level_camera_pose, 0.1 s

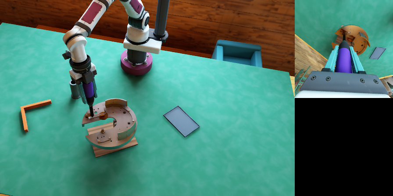R -155 800 643, 11 99 -12, 76 -1 65, 35. Camera 1042, 6 77 63, 100 -7 0
R461700411511599488576499565035

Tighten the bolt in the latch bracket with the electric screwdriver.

R461701410511599488576500565000
